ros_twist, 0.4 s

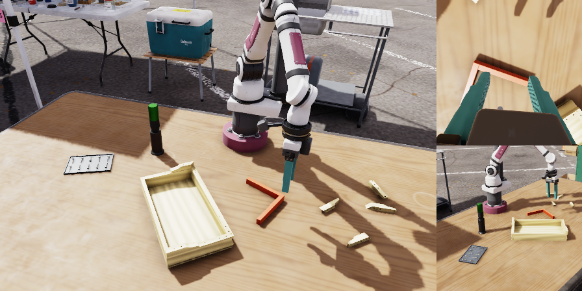R 349 192 125, 7 2 -100, 99 -10 7, 48. Camera 1044 201 688, -79 -23 -56, -29 96 2

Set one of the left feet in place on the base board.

twist: {linear: {x: -0.078, y: 0.175, z: -0.061}, angular: {x: -0.09, y: 0.03, z: 1.37}}
gripper: {position: 0.048}
